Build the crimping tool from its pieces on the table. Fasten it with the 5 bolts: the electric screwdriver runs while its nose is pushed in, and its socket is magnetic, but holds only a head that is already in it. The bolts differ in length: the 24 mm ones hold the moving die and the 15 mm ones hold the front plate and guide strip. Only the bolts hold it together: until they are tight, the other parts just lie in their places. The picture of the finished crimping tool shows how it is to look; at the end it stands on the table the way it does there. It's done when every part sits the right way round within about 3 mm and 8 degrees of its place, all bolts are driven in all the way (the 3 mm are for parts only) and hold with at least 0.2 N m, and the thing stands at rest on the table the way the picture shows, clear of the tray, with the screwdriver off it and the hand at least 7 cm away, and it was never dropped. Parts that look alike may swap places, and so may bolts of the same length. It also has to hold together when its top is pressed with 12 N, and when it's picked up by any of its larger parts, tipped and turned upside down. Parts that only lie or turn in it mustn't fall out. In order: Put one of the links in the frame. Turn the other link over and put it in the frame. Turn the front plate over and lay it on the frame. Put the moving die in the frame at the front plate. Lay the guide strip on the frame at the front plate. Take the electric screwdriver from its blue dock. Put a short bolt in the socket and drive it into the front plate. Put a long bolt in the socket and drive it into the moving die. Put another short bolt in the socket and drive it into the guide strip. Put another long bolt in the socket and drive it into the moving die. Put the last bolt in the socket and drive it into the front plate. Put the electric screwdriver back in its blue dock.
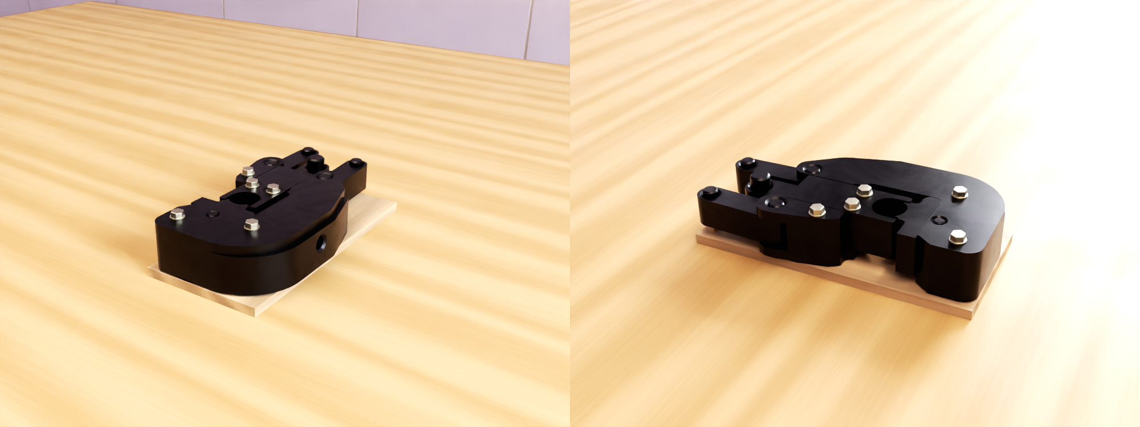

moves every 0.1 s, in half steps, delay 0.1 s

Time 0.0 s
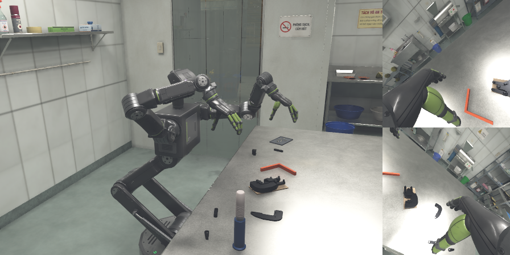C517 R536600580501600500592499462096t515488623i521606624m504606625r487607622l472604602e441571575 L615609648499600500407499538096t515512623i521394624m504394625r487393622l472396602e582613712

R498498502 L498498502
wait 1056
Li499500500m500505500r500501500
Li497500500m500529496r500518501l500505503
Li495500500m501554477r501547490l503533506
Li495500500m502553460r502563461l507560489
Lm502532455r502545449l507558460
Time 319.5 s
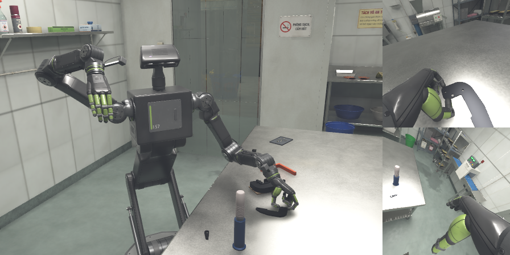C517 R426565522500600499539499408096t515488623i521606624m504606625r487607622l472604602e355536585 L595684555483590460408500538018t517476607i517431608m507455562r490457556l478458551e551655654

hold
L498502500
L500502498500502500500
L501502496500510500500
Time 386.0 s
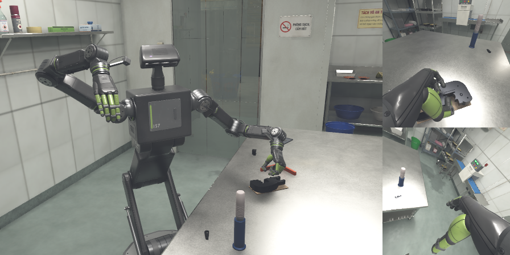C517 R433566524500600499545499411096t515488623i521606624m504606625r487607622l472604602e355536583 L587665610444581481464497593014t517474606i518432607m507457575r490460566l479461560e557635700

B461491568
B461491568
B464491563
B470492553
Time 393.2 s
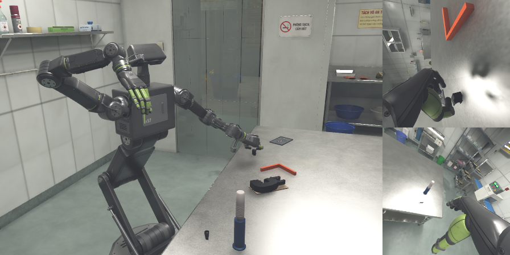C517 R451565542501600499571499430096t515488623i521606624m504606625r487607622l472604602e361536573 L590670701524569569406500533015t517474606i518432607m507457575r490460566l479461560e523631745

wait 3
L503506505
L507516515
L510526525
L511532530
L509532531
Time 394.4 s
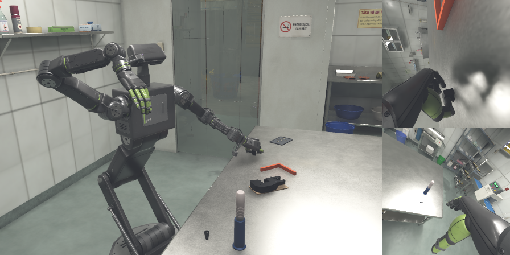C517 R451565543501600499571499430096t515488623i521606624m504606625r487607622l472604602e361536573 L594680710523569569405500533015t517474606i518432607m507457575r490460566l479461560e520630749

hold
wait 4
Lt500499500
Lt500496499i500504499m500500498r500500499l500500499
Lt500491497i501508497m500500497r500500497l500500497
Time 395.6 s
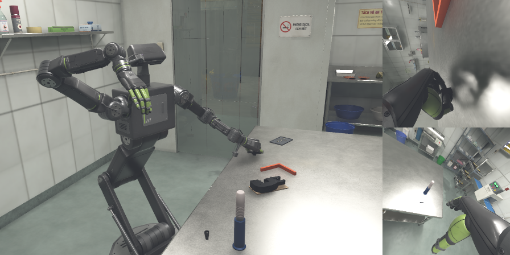C517 R451565543501600499571499430096t515488623i521606624m504606625r487607622l472604602e361536573 L594681711523569569405500532004t518466604i518439605m507456571r490460562l479461556e520630749

Lt501493497i501507498m500500497r500500497l501499498
Lt501490496i502510497m500500497l500499498
Li502510496m500500497r500499497l500500498
Lt501489495m500500497l500500498
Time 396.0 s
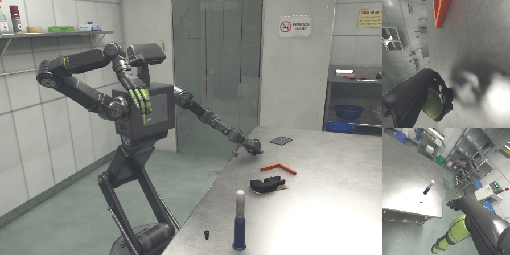C517 R451565542501600499571499430096t515488623i521606624m504606625r487607622l472604602e361536573 L594680710523569569405500532003t518466605i519440607m507456566r490460559l479460554e520630749

Lt500488495i501511495m500500497l500500498
Lm500499498r499499498
Lm500499498l500499499
Lr499499499
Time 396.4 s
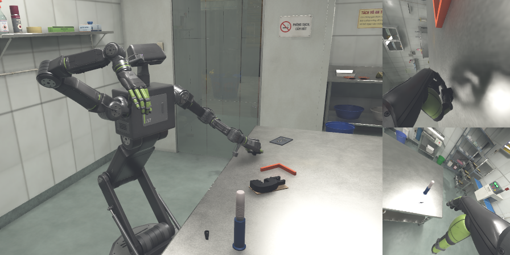C517 R451565542501600499571499430096t515488623i521606624m504606625r487607622l472604602e361536573 L594680710523569569405500532003t518466606i518440607m507455563r490458556l479459551e520630749

Lr500498499l500499499
hold
L500496502
L498484502496500501500
L498472502490500502500t501489494
L498476502479500507500
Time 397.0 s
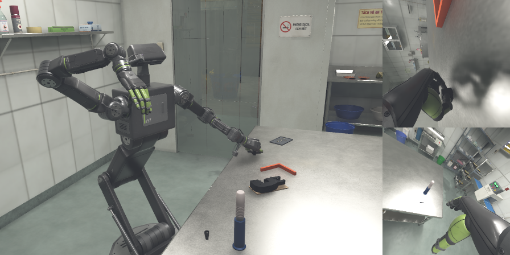C517 R452565542501600499571499430096t515488623i521606624m504606625r487607622l472604602e361536573 L594679711523570568405500532003t518465606i518440608m507455563r490457556l478458551e520629750

L500484502472500510500
L500488502466500512500
L500492502464500512500i503512493
L501494504464500512500
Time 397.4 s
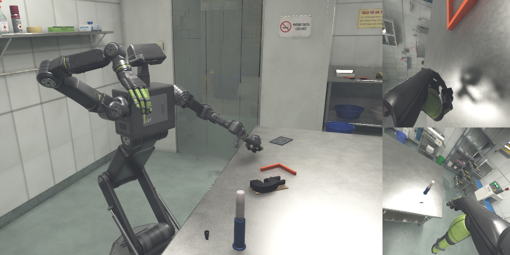C517 R452565543501600499571499430096t515488623i521606624m504606625r487607622l472604602e361536573 L594676711517585550405500532003t518465606i518440608m507455563r490457556l478458551e516624756

L501494504464500512500
L501494504464500512500i500511493
L501494504464500512500
L503494503464500512500
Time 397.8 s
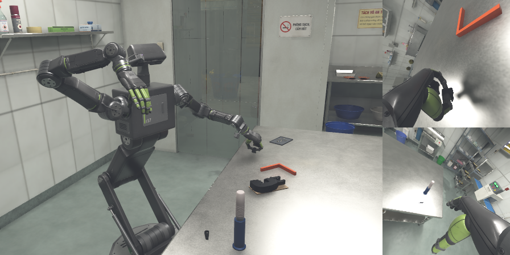C517 R451565543501600499571499430096t515488623i521606624m504606625r487607622l472604602e361536573 L594676711509595528405500532003t518465606i521440608m507455563r490457556l478458551e511624759

L503494503464500512500
L502494502464500512500
L500496502466500512500
L501498504466500512500
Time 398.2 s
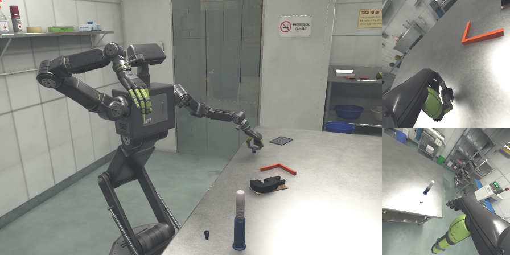C517 R451565543501600499571499430096t515488623i521606624m504606625r487607622l472604602e361536573 L594675710500600501405500533003t518466606i518440607m507455563r490457556l478458551e507624760

L501498504464500512500
L501496504464500512500
L501496504464500512500
L503498503464500514500
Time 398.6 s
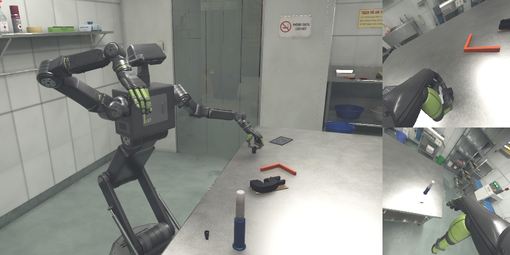C517 R451565543501600499571499430096t515488623i521606624m504606625r487607622l472604602e361536573 L594675711492596475405500533003t518466606i518440607m507455563r490457556l478458551e505625760

L502500502464500514500
L500500502464500512500
L498500502466500512500
L500500500470500511500
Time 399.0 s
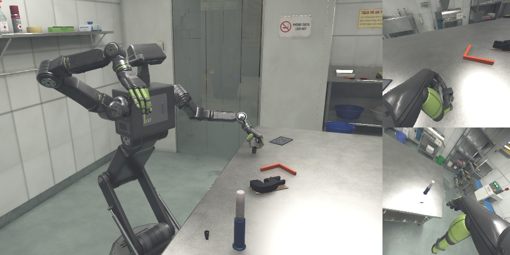C517 R452565543501600499571499430096t515488623i521606624m504606625r487607622l472604602e361536573 L594674711482583447405500533003t518466606i518440607m507455563r490457556l478458551e506631756

L500504500477500509500
L500512498487500505500
L500518498494500501500
L500512498498500500500
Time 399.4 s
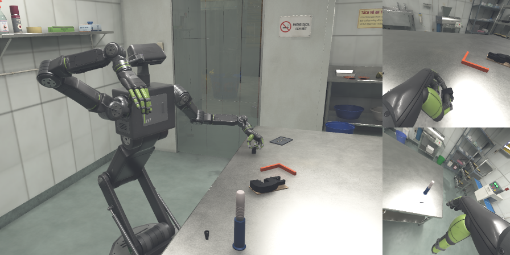C517 R452565543501600499571499430096t515488623i521606624m504606625r487607622l472604602e361536573 L594676710478573436406500533003t518466606i518440607m507455563r490457556l478458551e508634752

hold
hold
hold
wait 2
L500500500
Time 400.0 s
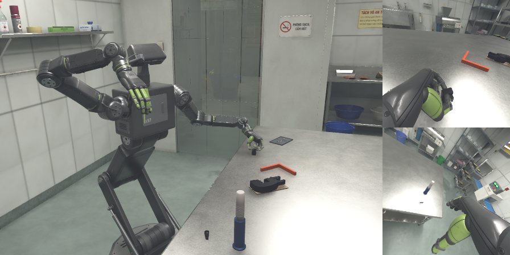C517 R452565543501600499571499430096t515488623i521606624m504606625r487607622l472604602e361536573 L594677710478573435406500533003t518466606i518440607m507455563r490457556l478458551e508635752

L500504500
L500508500
L500498500
hold
hold
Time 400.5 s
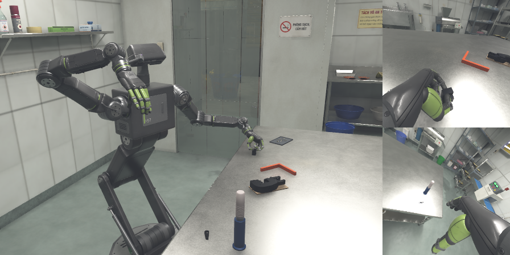C517 R451565543501600499571499430096t515488623i521606624m504606625r487607622l472604602e361536573 L594677710478573435406500533003t518466606i518440607m507455563r490457556l478458551e508635752

hold
hold
hold
hold
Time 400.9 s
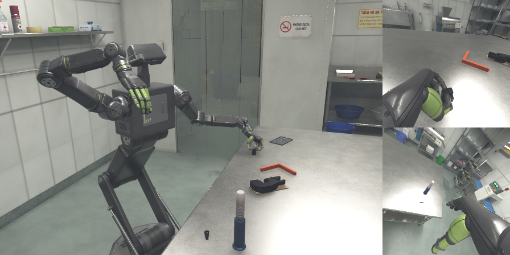C517 R452565543501600499571499430096t515488623i521606624m504606625r487607622l472604602e361536573 L594677710478573435405500533003t518466606i518440607m507455563r490457556l478458551e508635752

Lt500491496i502509495
L498498498t500496498i501504498
Lt500501500i500499500
Lt500503500i499497500
Lt500506501i499495500
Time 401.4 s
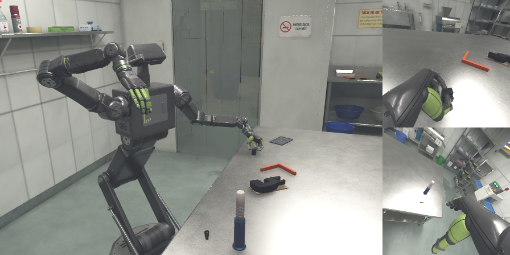C517 R452565543501600499571499430096t515488623i521606624m504606625r487607622l472604602e361536573 L594677710478573435405500533004t518467606i518440607m507455563r490457556l478458551e508635752

Lt500508500i499492500m500501505r500501502l501502502
Lt499506500i499494500m500501506r500502506l500502505
Lt499503500m500499507r500502504l500501504
Lm499500506r500501507l500499504
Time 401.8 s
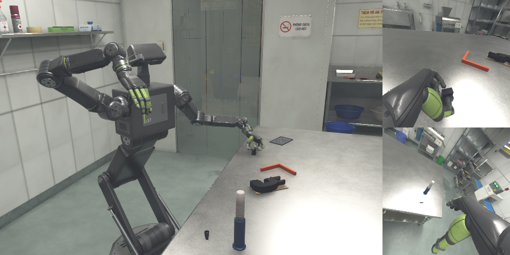C517 R451565543501600499571499430096t515488623i521606624m504606625r487607622l472604602e361536573 L594677710478573435405500533015t517475606i517432607m507456568r490458559l478460554e508635752

Lm499500505r500501505l501500504
L500496500m500501504r500501505l501501504
L501492504r500500502
L504486509m500500501r500500501
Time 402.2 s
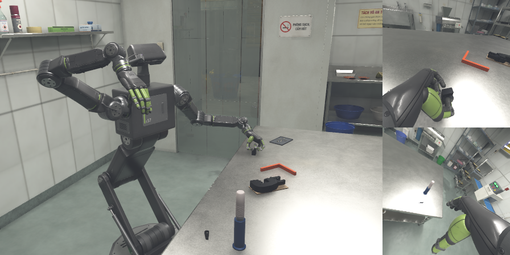C517 R451565543501600499571499430096t515488623i521606624m504606625r487607622l472604602e361536573 L594677711478573435405500533016t517475606i517431607m506457574r490460566l479461559e508634752

L505480515
L506474519
L506474519
L505478515
